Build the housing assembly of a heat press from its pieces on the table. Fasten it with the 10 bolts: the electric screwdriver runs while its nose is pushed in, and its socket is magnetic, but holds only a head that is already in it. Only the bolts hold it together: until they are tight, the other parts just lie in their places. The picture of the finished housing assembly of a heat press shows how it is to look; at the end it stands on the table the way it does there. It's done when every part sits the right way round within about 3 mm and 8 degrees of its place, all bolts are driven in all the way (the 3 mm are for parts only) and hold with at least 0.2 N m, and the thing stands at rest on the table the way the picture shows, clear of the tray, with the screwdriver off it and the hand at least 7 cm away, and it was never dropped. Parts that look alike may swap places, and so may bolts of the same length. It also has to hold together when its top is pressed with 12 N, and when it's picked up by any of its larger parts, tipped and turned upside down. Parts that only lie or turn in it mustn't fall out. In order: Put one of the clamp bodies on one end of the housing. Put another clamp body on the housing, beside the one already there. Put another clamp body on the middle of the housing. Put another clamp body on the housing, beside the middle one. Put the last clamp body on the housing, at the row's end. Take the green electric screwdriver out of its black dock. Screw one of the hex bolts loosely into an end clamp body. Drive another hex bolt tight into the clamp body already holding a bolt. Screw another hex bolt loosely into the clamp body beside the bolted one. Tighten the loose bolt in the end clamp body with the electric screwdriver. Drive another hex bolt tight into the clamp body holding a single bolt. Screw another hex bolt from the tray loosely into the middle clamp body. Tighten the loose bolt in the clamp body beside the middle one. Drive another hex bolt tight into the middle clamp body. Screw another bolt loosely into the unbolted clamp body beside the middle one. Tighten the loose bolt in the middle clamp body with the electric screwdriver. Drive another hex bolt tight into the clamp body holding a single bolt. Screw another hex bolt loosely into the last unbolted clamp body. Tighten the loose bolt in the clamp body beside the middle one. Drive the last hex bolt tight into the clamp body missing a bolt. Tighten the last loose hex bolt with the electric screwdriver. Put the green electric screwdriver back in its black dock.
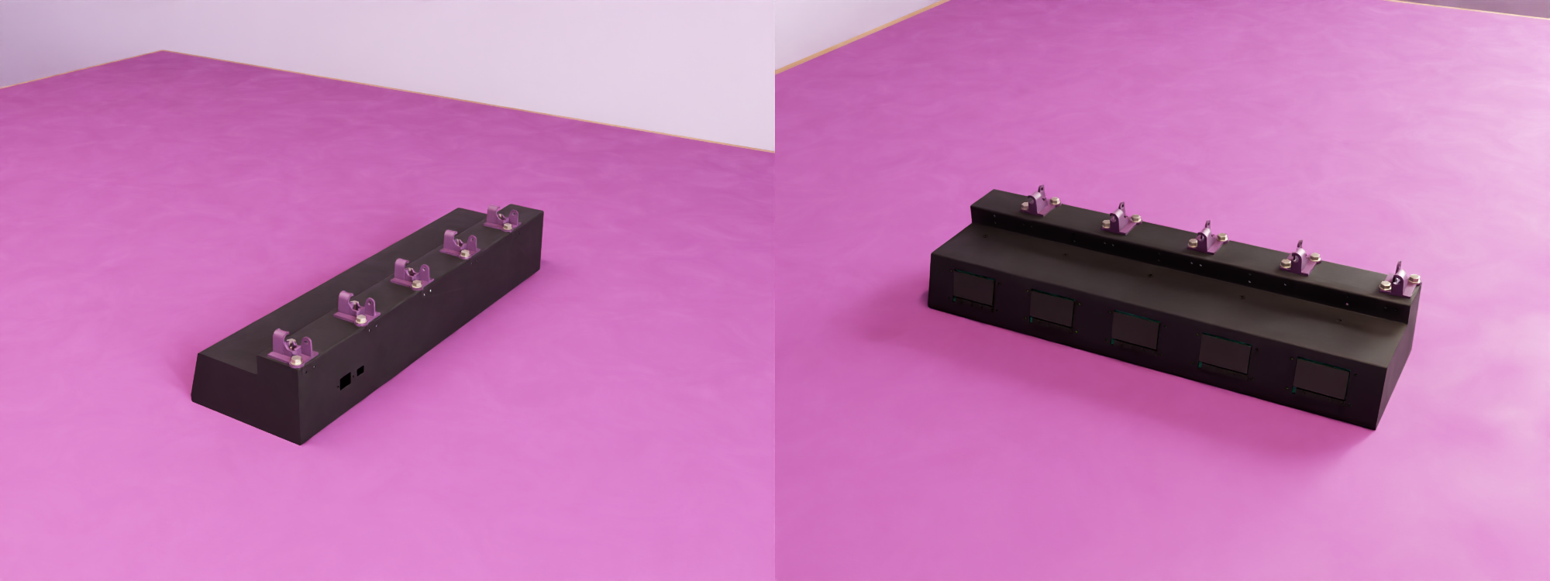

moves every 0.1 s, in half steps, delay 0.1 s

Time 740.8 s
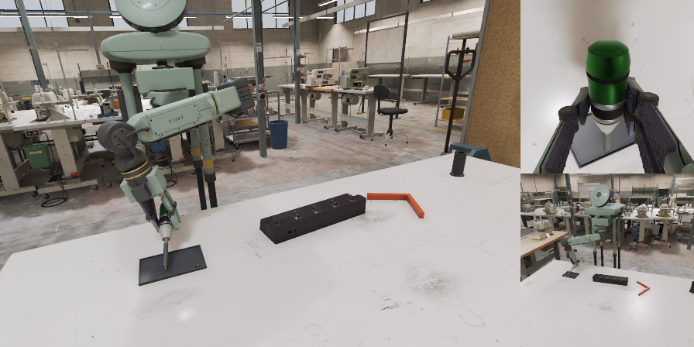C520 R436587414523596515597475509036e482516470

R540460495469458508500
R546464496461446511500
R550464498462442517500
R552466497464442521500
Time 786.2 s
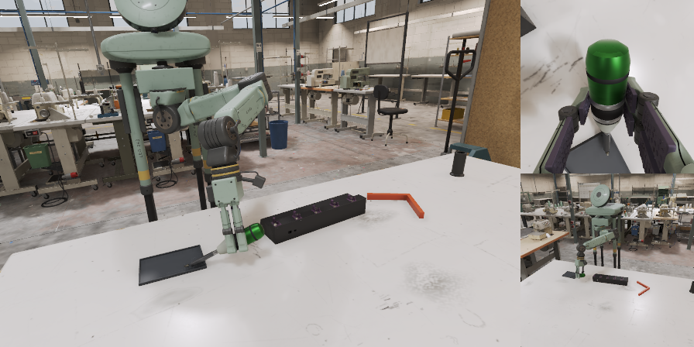C520 R482589391512595472493472404036e496514494

R494500503
R494500501
hold
R498500498
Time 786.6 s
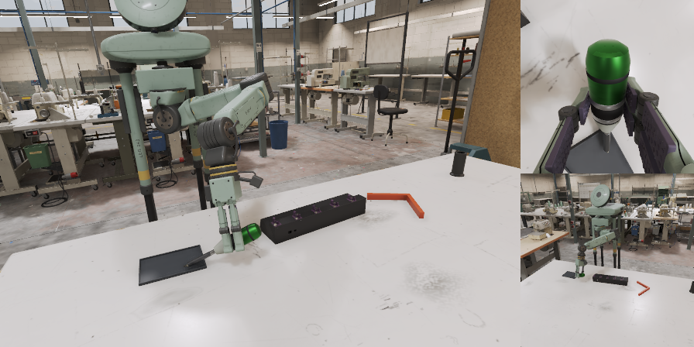C520 R481589391511594468491469405036e497515497

R497500494
hold
R496500499
R496500501
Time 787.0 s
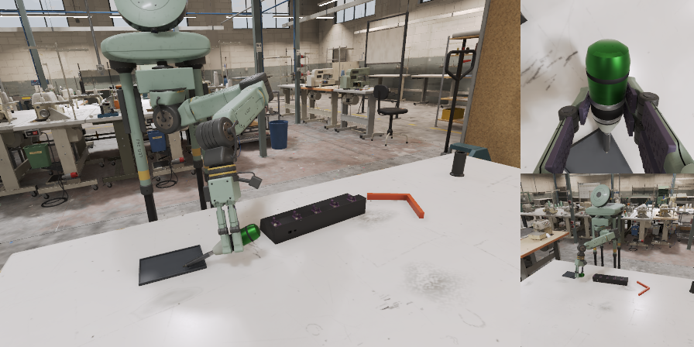C520 R481589390511594468491469405036e496515496

R496500501
R492500501
R488500500
R482500498
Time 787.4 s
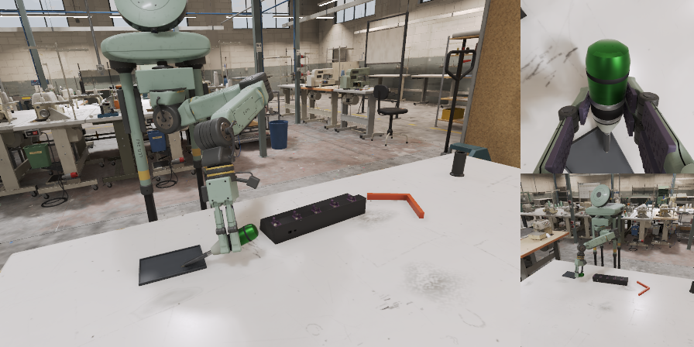C520 R479589391511594468492469405036e496515496

R477500497
R473500495
R473500497
R471500498
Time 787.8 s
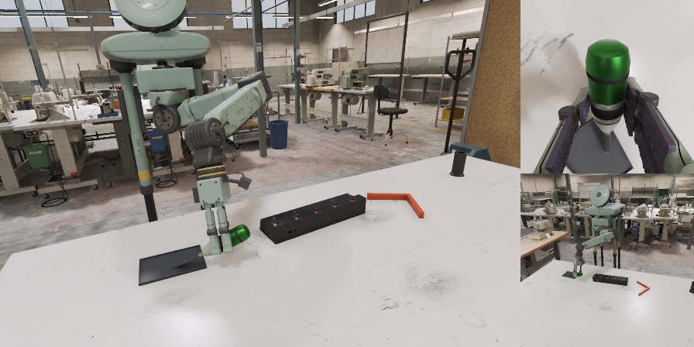C520 R474589390511594468491469405036e495514494

R471500498
R469502496
R471502496
R471502496
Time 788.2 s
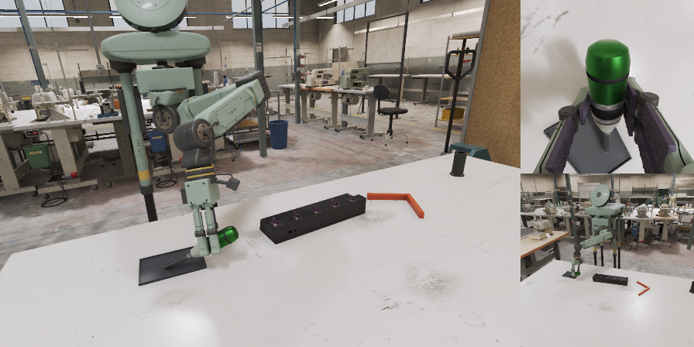C520 R467589389511594468492469405036e494513491

R471502498
R471502498499500496500
R471500498
R475500497
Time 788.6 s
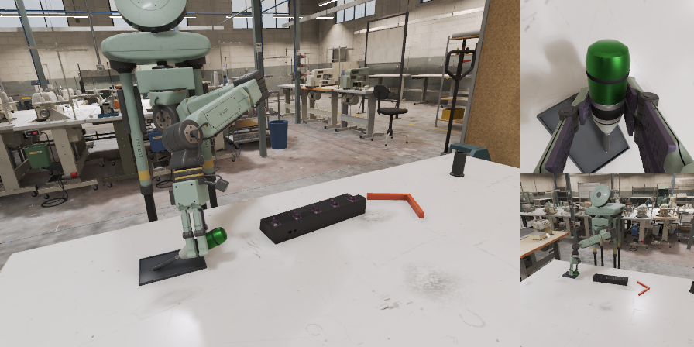C520 R461589388511594467492468406036e493513488

R479500497
R486500498
R490500499
R494500499
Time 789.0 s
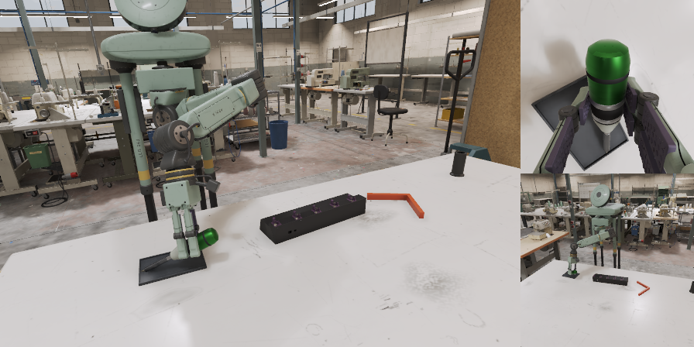C520 R457589388511594467491468406036e491512486

R494500499
hold
R496500501
hold
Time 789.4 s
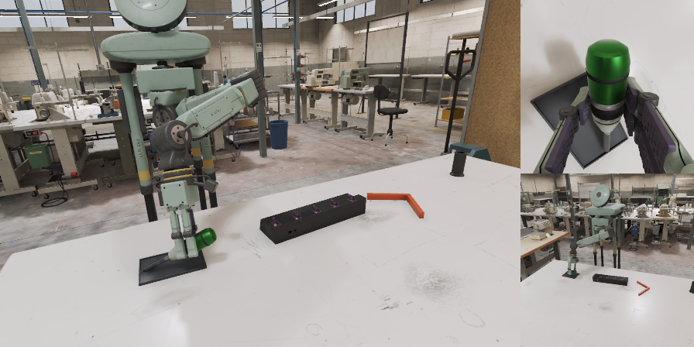C520 R456589388512594468491468406036e491512485

hold
R498500498
R500498500
R506496499504498499500
R514496500510494499500
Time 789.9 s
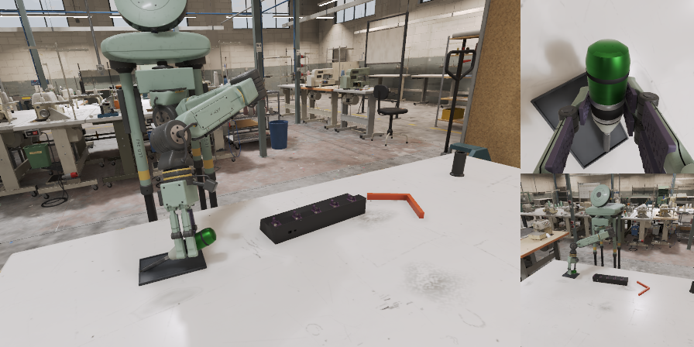C520 R456589388512594468491469405036e491512485

R518496500514492500500
R516496502514494500500
R510496501510496501500
hold
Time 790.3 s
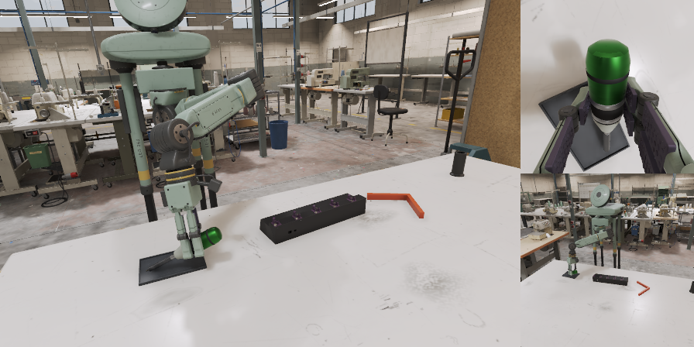C520 R459589388513597478496479402036e489512482

hold
hold
hold
hold
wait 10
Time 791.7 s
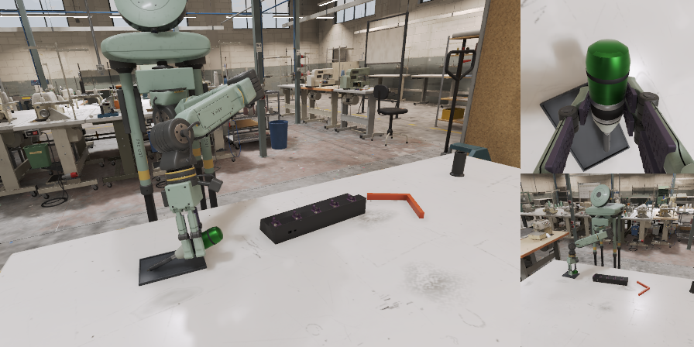C520 R460589388513597479496479402036e488512482

hold
hold
hold
hold
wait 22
